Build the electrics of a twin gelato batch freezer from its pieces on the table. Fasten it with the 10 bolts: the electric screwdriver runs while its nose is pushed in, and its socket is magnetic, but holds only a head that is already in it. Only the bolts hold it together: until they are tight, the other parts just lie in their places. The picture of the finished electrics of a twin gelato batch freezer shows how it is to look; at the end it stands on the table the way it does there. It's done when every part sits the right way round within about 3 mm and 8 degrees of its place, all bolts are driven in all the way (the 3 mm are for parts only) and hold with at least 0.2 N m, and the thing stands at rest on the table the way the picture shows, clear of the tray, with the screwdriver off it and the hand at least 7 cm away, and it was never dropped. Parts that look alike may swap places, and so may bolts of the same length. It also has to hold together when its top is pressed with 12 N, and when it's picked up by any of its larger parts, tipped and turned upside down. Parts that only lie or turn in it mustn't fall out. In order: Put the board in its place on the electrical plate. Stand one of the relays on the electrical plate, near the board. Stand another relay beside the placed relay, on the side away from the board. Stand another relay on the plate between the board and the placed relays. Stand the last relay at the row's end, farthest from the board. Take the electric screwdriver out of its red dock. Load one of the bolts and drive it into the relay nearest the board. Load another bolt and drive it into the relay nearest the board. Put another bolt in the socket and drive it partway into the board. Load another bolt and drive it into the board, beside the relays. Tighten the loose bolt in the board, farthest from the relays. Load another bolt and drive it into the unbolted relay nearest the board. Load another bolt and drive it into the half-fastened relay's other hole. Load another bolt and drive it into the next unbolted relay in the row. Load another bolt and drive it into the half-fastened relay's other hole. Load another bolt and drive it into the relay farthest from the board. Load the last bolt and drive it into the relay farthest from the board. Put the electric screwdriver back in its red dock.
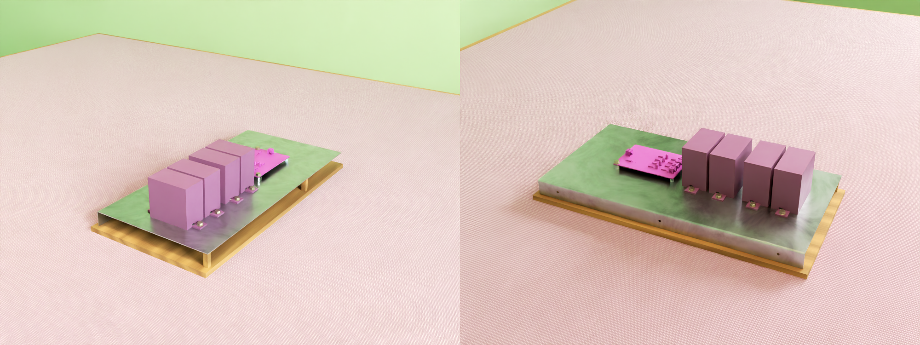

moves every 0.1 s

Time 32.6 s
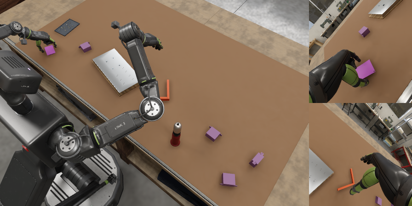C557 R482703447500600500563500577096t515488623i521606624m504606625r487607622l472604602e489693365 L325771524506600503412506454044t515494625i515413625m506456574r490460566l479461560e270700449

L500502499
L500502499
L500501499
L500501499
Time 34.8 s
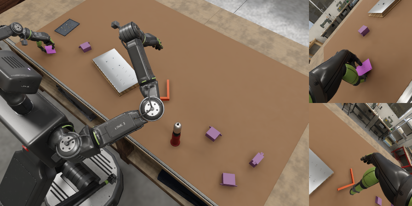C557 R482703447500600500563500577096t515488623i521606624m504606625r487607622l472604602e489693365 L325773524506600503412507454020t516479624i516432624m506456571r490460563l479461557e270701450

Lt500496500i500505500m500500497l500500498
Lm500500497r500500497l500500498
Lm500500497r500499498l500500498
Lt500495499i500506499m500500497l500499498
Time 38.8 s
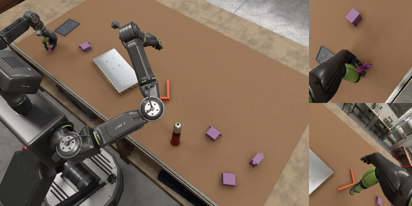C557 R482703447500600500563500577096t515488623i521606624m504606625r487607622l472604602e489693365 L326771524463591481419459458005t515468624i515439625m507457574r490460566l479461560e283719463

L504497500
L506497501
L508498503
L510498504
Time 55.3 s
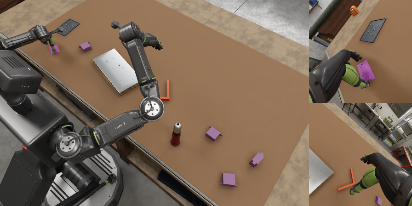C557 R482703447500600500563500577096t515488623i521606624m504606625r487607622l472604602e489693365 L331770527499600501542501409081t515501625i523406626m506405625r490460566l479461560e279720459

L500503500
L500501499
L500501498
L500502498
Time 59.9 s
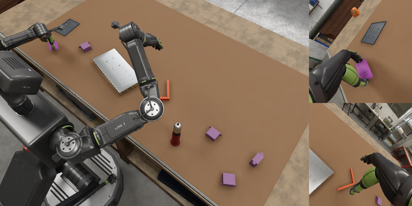C557 R482703447500600500563500577096t515488623i521606624m504606625r487607622l472604602e489693365 L332766527499600501543501410064t515493625i524415626m506413625r490457557l478459551e280720459

L517477493500499500500
L521479491500499500500
L526482490500498500500
L530486488500498500500
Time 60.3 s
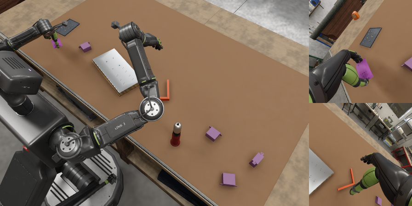C557 R482703447500600500563500577096t515488623i521606624m504606625r487607622l472604602e489693365 L342757523500600501545501411064t515493625i524415626m506413625r490457557l478459551e287726464

L532490487500498500500
L533492487500498500500
L535494487500498500500e531508514
L536496488500498500500e527492515
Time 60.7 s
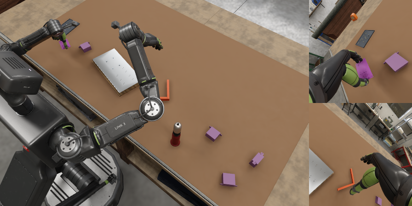C557 R482703447500600500563500577096t515488623i521606624m504606625r487607622l472604602e489693365 L357755518500600501548501412064t515493625i524415626m506413625r490457557l478459551e300732470

L536498488500498500500e523479516
L535499486500498500500t501492500e522474515
L535499485500498500500e525475513
L535498486500498500500e528478512
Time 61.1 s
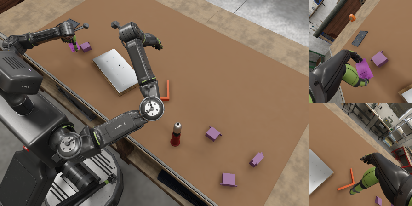C557 R481703447500600500563500577096t515488623i521606624m504606625r487607622l472604602e489693365 L373754513499600501550501414064t515493625i524415626m506413625r490457557l478459551e310722477

L535499487500498500500t500492500e530481510
L535498487500498500500e532483508
L535497486500498499500e533482506
L535499485499498500500e534485504
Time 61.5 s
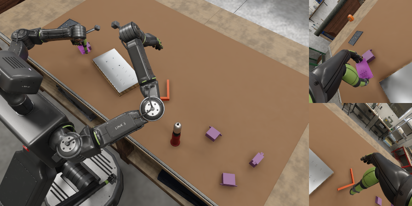C557 R482703447500600500563500577096t515488623i521606624m504606625r487607622l472604602e489693365 L388754508499600501553501415064t515493625i524415626m506413625r490457557l478459551e324714480

L535498485499498500500e536487503
L535499485500498500500e536490501
L534500486e536492498
L535498487500498499500e536487496
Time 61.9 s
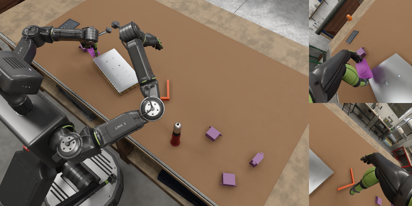C557 R482703447500600500563500577096t515488623i521606624m504606625r487607622l472604602e489693365 L403754502499600500556501417064t515493625i524415626m506413625r490457557l478459551e340709481

Re500501501 L535500487500498499500e537483494
L535501487500498500500e537483492
L533499487500498500500e537484489
L531498488m501506499e534482487
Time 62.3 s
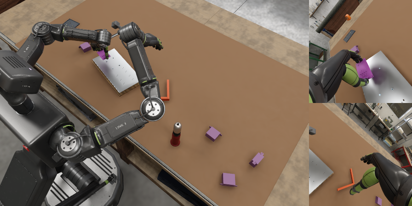C557 R482704447500600500563500577096t515488623i521606624m504606625r487607622l472604602e489694365 L418755497499600500558501419064t515493625i524415626m506413625r490457557l478459551e356702477

Re499499500 L526504488500499500500e530486487
L522506491e526490488
L517509493500499499500e521494490
L511512495e516498492
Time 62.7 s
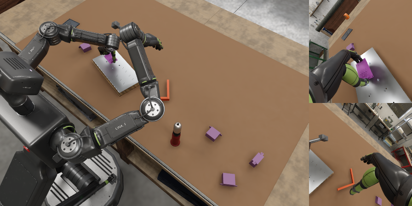C557 R482703447500600500563500577096t515488623i521606624m504606625r487607622l472604602e489693365 L427758494499600500559501420064t515493625i524415626m507413625r490457557l478459551e367697472

L507511497
L503511498
L500510499
L499507500
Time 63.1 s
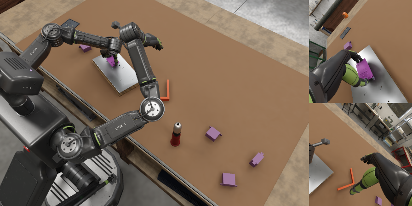C557 R482703447500600500563500577096t515488623i521606624m504606625r487607622l472604602e488694365 L429763493499600500560500420064t515493625i524415626m507413625r490457557l478459551e370699471

L499504499
L499501499
hold
hold
L499499499500499500500
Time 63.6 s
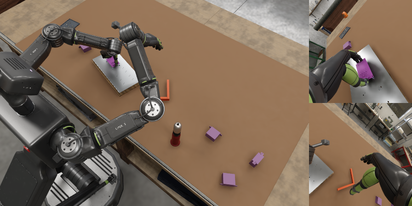C557 R482703447500600500563500577096t515488623i521606624m504606625r487607622l472604602e488694365 L429764493500600500560500420064t515493625i524415626m507413625r490457557l478459551e370700471

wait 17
Lm500506499
hold
hold
hold
L498500499
hold
L498501499
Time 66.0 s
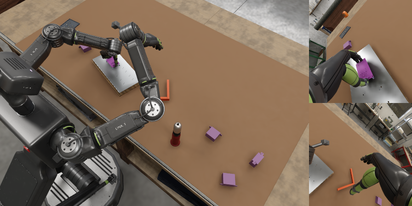C557 R482703447500600500563500577096t515488623i521606624m504606625r487607622l472604602e488694365 L429765493499600500560500420064t515493625i524415626m506413625r490457557l478459551e370700471

L499501498
hold
L499500498
L499501498
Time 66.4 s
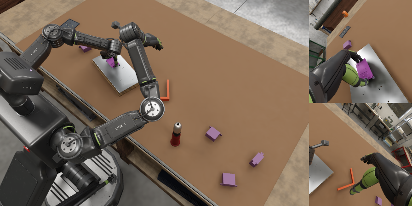C557 R482703447500600500563500577096t515488623i521606624m504606625r487607622l472604602e488694365 L429765492499600500560500420064t515493625i524415626m506413625r490457557l478459551e370700471

L499501499
L499501499
L499501499
L499501499
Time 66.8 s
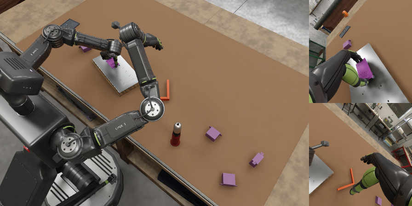C557 R482703447500600500563500577096t515488623i521606624m504606625r487607622l472604602e488694365 L428766492499600500560500420063t515492625i524415626m507413625r490457557l478459551e370701471

L499499500
hold
Lt501492500
hold
hold
Lt500492500i499502500
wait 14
L499498499
Lt499492500
L499498499
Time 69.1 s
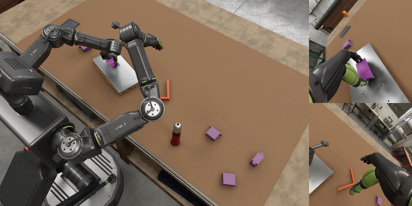C557 R482703447500600500563500577096t515488623i521606624m504606625r487607622l472604602e488694365 L428766492499600500560500420063t515492625i524415626m506413625r490457557l478459551e370700471

L499498499500501500500
Lt500492500
L500498499t501492500
hold
L500499499
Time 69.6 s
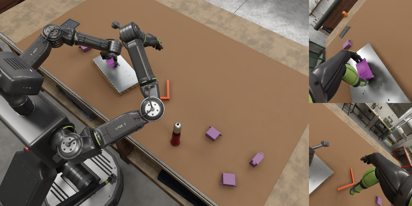C557 R482703447500600500563500577096t515488623i521606624m504606625r487607622l472604602e488694365 L429766492499600500559500420063t515492625i523415626m506413625r490457557l478459551e370700471

L499500499
L499501499500501500500
L499501500
hold
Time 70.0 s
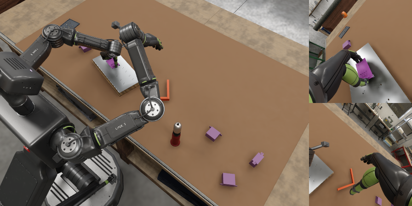C557 R482703447500600500563500577096t515488623i521606624m504606625r487607622l472604602e488694365 L429766492499600500559501419063t515492625i523415626m506413625r490457557l478459551e370701472

L499501500
hold
L499499499
hold
hold
hold
hold
hold
hold
hold
Lt500492500
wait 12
Lt500495500i500501500m500504500
Lt500499500i500501500m500501500
L499498500t500502500i500498500m500498500
Lt500504500i500496500m500496500
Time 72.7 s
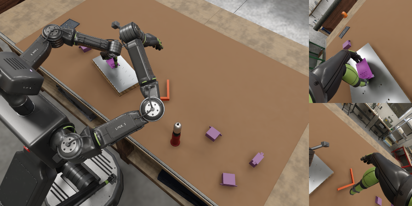C557 R482703447500600500563500577096t515488623i521606624m504606625r487607622l472604602e488694365 L429766492499600500559500419065t515493625i524415626m506412625r490457557l478459551e370701472

Lt500504500i500496500m500496500
hold
L499498499t500504500i500495500m500496500r500501502l500500501
L499497499m500497500r500502503l500501504
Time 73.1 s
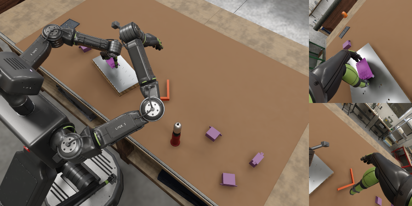C557 R482703447500600500563500577096t515488623i521606624m504606625r487607622l472604602e488694365 L429766492499600500559500419076t515499625i524408626m506407625r490458558l478459552e369700472

L499494500r500501503l500501503
L499491500r500503504l501501505
L499488500r500502504l501501504
L499482499l501501504
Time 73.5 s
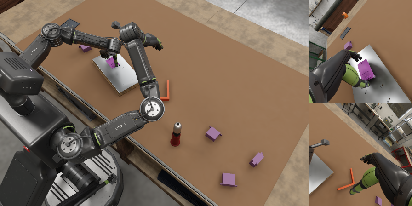C557 R482703447500600500563500577096t515488623i521606624m504606625r487607622l472604602e488694365 L429762492499600500559500419079t515500625i524407626m506406625r490461563l479461558e369699472

L499476499r500500502l500500502
L499475499r500500502l500500501e500481496
L499478500
L499487500r500499501e501488496
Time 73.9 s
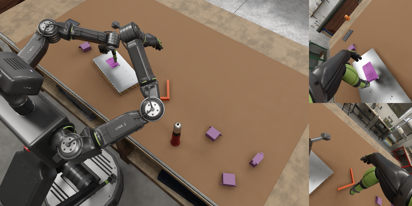C557 R482703447500600500563500577096t515488623i521606624m504606625r487607622l472604602e488694365 L428752492499600500559500419079t515500625i524407626m506406625r490461565l479461559e368692471

Lr500499501
hold
hold
hold
hold
hold
L499499499
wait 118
Ri501500500r500489501l500498501
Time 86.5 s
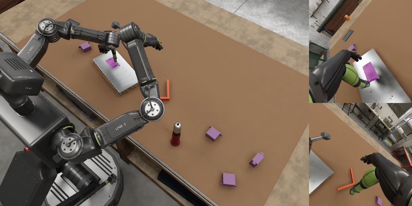C557 R482703447500600500563500577096t515488623i521606624m504606625r487607622l472604602e488694365 L428752492499600500559500419079t515500625i524407626m506406625r490460566l479461559e368691470

Ri502500500m501500500r500458494l502476507
Ri502500500m502500500r502437467l506446496
Rm502500500r503451448l507440468
Rl505464455
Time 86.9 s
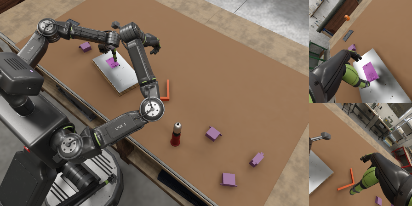C557 R482703447500600500563500577096t515488623i523605624m506606625r489542589l477548596e488694365 L428752492499600500559500419079t515500625i524407626m506406625r490460566l479461559e368691470

Rl501491466
Rl500501485
Rr500501495
Rl500500497
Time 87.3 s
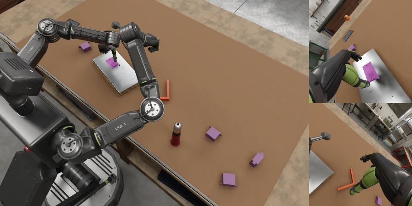C557 R482703447500600500563500577096t515488623i523606624m506606625r490539569l479539561e488694365 L428752492499600500559500419079t515500625i524407626m506406625r490460566l479461559e368691470

hold
hold
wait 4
R497500500501499502500
R495502501501498504500
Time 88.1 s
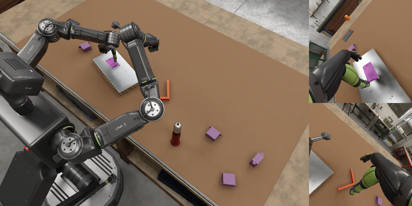C557 R481703447499600500563500578096t515488623i523606624m506606625r490540566l478539559e488694365 L428752492499600500559500419079t515500625i524407626m506406625r490460566l479461559e368691470

R494504502502497505500e502501497
R493504503502497507500
R490504503503496510500e503503495
R488505503504496512500
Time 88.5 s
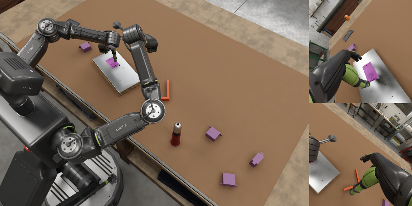C557 R478706448488599503559505581096t515488623i523606624m506606625r490540566l478539559e490695364 L428752492499600500559500419079t515500625i524407626m506406625r490460566l479461559e368691470

R487505503505496513500e504505492
R485504504505495516500e505505491
R483501504506495518500e505506491
R482499503507496520500e505508490
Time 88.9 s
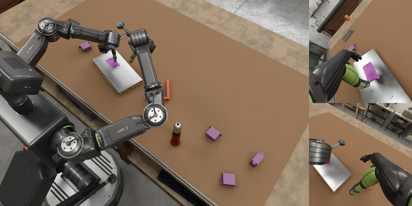C557 R471707450465593509551511585096t515488623i523606624m506606625r490540566l478539559e492697360 L428752492499600500559500419079t515500625i524407626m506406625r490460566l479461559e368690470

R482498503508497523500e505510488
R482491502509498525500e505509487
R484486502509499527500e505510487
R487482501510500530500e505510486
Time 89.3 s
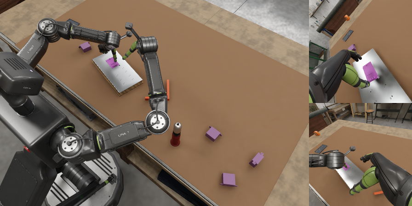C557 R463703452434573517543518589096t515488623i523606624m506606625r490540566l478539559e494701355 L428752492499600500559500419079t515500625i524407626m506406625r490460566l479461559e368691470

R492478501511502532500e505511484
R498473500510504533500e505511484
R505467500510506535500e504510484
R514465499511508537500e504510482
